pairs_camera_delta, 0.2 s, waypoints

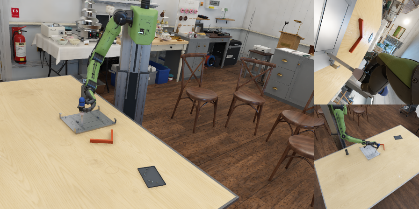R -444 22 1643, -51 46 -73, 85 42 -33, 25, tips 15 28 123, 23 69 125, 6 69 124, -11 43 56. Base. Camera 1657, 15 -90 -40

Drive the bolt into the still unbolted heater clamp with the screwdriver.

position x=+1 y=-5 z=-2 rotation rx=+0.5 ry=-0.5 rz=+0.6 grip=-14 thumb thumb_x=+1 thumb_y=+25 thumb_z=-9 index index_x=-1 index_y=-12 index_z=-3 middle middle_x=-1 middle_y=-12 middle_z=-5 ring ring_x=+0 ring_y=+0 ring_z=+0 | base forward=+0 left=+0 turn_left=+0.0
